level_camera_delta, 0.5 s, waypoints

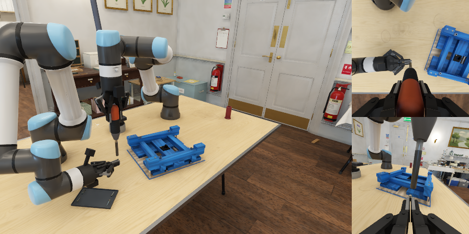R -233 527 752, 64 11 76, 77 -12 -63, 2. L -221 315 765, 1 100 0, 68 0 74, 36. Camera 624, 1 38 92, 100 -4 0

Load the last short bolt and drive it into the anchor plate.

R500488501512506508498 L500499500500500500465
